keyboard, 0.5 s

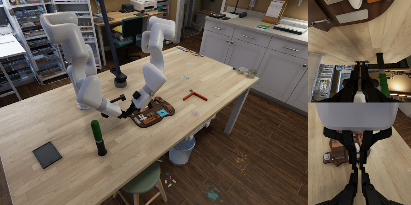R -162 711 757, 65 71 29, 41 0 -91, 8. L -121 698 780, -65 71 -28, 41 1 -91, 6. Camera 826, 2 63 78, 100 -2 0

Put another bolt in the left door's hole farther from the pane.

R> a92 f5 s40 e17 j6 L> d30 r2 w41 k12 e26 l20 x6
